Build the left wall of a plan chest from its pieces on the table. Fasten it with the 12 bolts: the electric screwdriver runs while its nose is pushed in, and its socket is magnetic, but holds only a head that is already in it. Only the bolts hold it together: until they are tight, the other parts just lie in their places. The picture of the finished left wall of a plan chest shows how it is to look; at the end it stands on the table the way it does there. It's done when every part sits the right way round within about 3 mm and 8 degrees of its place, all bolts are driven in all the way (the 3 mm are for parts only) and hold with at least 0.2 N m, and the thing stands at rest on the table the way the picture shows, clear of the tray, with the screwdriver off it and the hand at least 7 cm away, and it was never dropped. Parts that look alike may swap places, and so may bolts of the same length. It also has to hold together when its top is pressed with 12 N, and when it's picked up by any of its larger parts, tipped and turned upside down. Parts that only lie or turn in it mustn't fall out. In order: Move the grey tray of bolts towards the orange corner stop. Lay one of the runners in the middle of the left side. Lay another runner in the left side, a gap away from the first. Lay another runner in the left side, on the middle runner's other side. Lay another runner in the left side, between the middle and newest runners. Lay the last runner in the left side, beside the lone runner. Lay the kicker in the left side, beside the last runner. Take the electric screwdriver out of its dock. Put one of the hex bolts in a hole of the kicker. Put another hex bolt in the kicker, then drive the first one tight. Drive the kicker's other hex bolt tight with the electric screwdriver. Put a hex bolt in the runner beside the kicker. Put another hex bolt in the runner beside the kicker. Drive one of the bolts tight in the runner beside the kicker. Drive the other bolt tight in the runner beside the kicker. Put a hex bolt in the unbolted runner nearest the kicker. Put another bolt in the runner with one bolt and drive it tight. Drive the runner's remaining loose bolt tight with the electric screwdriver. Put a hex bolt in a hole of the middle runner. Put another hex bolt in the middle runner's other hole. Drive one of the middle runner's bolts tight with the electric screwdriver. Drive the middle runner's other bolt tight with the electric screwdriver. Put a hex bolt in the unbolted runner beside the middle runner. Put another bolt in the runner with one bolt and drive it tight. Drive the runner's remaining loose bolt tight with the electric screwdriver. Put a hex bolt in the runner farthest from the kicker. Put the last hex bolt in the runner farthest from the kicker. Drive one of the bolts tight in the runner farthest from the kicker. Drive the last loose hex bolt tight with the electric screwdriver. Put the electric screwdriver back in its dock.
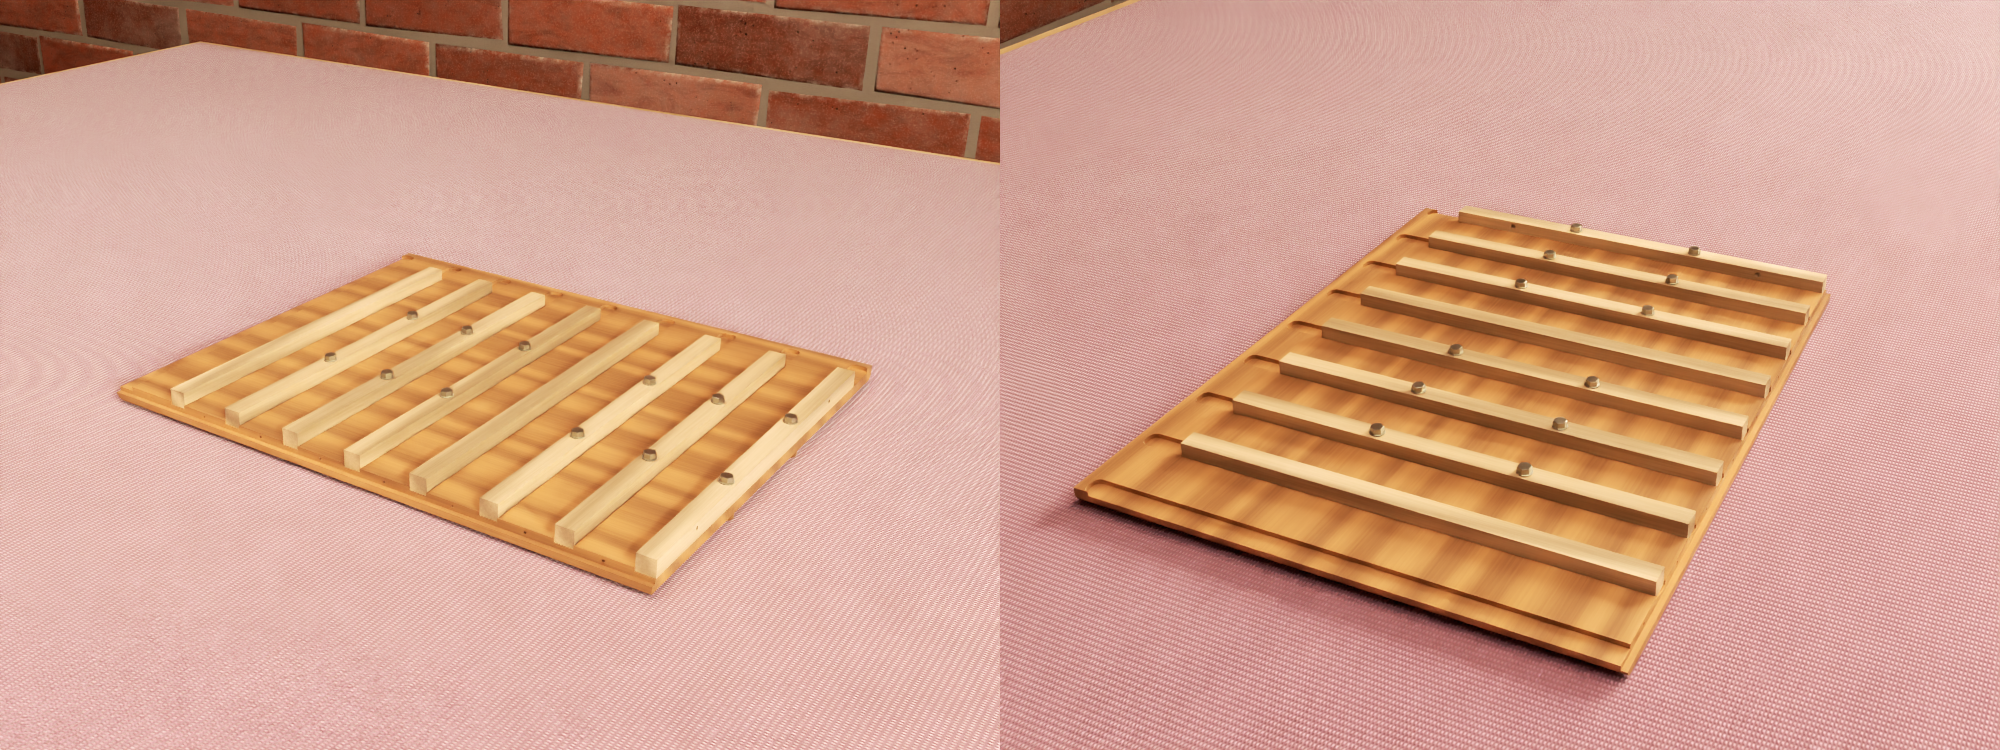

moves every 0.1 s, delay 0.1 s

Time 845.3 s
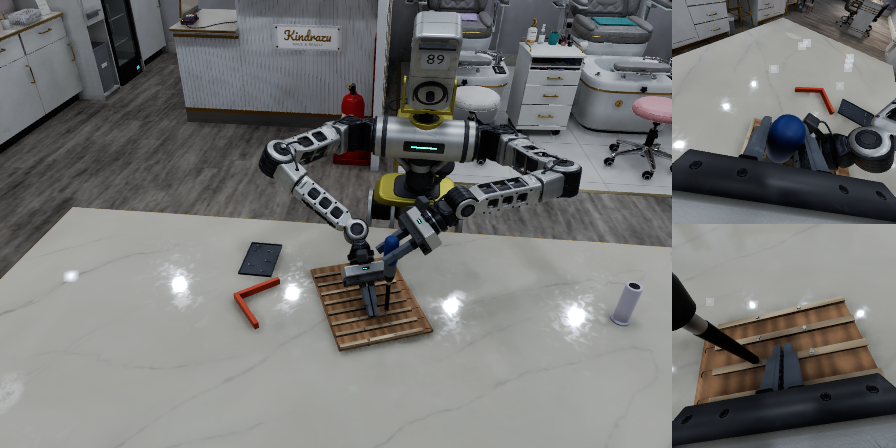C534 R525726483520567429404499473002e461656559 L527681486418553476472500596034e639651526

hold
hold
hold
hold
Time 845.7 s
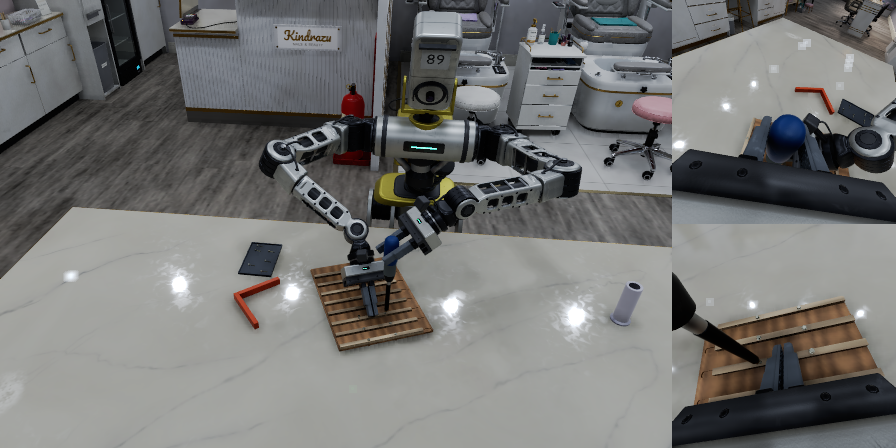C534 R525726483520567429404499473002e461656559 L527681486418553476472500596034e639651526

hold
hold
hold
hold
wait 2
